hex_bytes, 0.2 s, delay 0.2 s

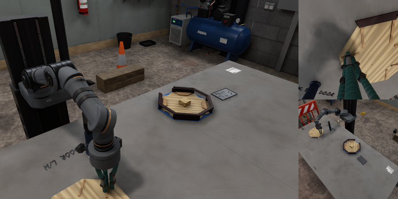R -124 698 537, 0 100 0, 46 0 -89, 14. Base. Camera 715, 2 52 85, 100 -4 0

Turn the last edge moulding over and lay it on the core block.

8127EB7F38087F57F4F2E800800800
